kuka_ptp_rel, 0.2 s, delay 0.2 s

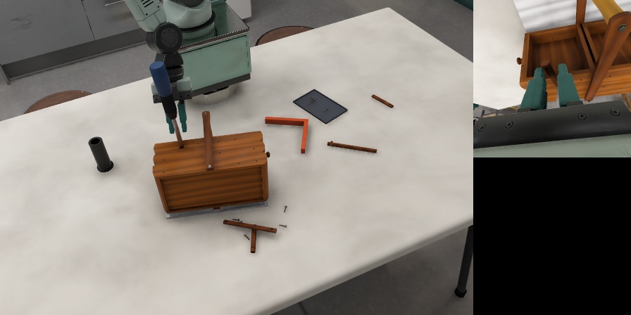R joints 65 36 43 143 46 -24 -64, 354 -192 173, 41 -13 -90, 28 96 -1, 21. Camera 1240 -337 920, -67 22 -70, 39 92 -8

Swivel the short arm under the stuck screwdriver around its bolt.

PTP_REL {A1 -10.75, A2 -4.45, A3 -12.67, A4 0.00, A5 -15.16, A6 5.10, A7 17.87}
GRIP(19.7)
